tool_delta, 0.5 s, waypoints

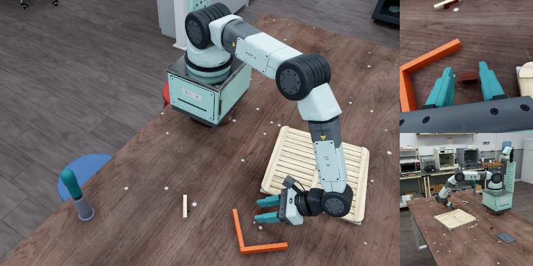R 181 875 499, -76 62 19, 24 -1 97, 42. Camera 903, 0 73 68, 100 0 0

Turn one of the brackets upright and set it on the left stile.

R502501501500429500500
